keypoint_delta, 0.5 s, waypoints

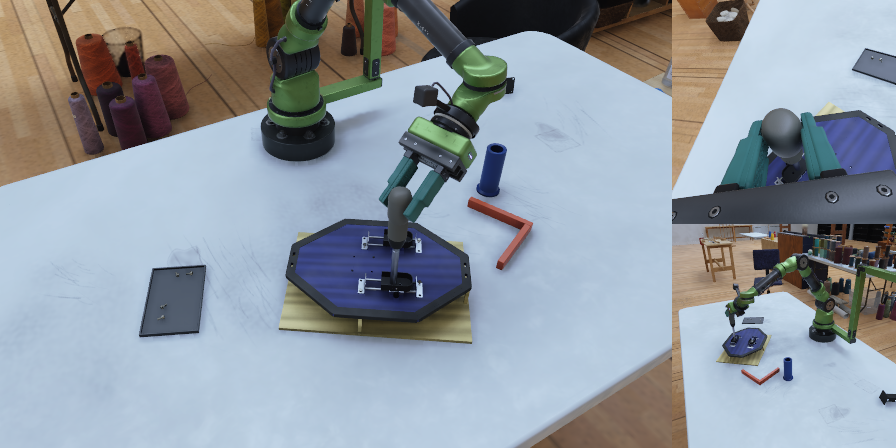R 88 540 619, -56 58 -59, -72 1 70, 34. Camera 768, -1 68 73, 100 1 0

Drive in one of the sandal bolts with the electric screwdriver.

R499497500493502507507502493
